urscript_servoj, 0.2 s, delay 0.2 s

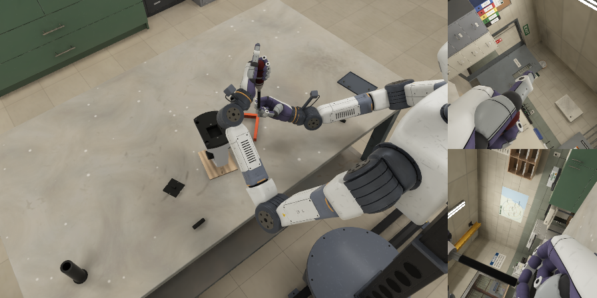R joints 43 16 -78 79 65 30 84, 559 145 230, -2 93 37, 100 2 1, 0, tips 17 40 106, 19 53 108, 7 44 67, -10 41 60, -21 40 55. L joints 28 20 -5 101 110 -59 33, 536 89 423, -34 -92 20, -94 31 -15, 0, tips 68 -94 79, 22 -39 77, 5 -35 72, -11 -32 67, -29 -43 73. Torso joints 718. Base. Camera -72 686 1165, 49 -30 -81, -59 -80 -6
servoj([0.7495, 0.2795, -1.3582, 1.3730, 1.1398, 0.5313, 1.4583]) # right
rq_move(255) # right
set_thumb([0.017, 0.040, 0.106]) # right
set_index([0.019, 0.053, 0.108]) # right
set_middle([0.007, 0.044, 0.067]) # right
set_ring([-0.010, 0.041, 0.060]) # right
set_little([-0.021, 0.040, 0.055]) # right
servoj([0.4841, 0.3424, -0.0894, 1.7562, 1.9261, -1.0336, 0.5830]) # left
rq_move(255) # left
set_thumb([0.068, -0.094, 0.079]) # left
set_index([0.022, -0.039, 0.077]) # left
set_middle([0.005, -0.035, 0.072]) # left
set_ring([-0.011, -0.032, 0.067]) # left
set_little([-0.029, -0.043, 0.073]) # left
set_torso([0.718])
set_base([0.000, 0.000, 0.0000])

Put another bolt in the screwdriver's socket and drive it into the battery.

servoj([0.7414, 0.2939, -1.3450, 1.3954, 1.1579, 0.4833, 1.4250]) # right
set_thumb([0.017, 0.042, 0.105]) # right
set_index([0.019, 0.051, 0.106]) # right
servoj([0.4851, 0.3432, -0.0902, 1.7578, 1.9254, -1.0328, 0.5838]) # left
set_thumb([0.064, -0.096, 0.080]) # left
set_index([0.022, -0.039, 0.072]) # left
set_middle([0.005, -0.037, 0.066]) # left
set_ring([-0.011, -0.034, 0.062]) # left
set_little([-0.029, -0.044, 0.072]) # left
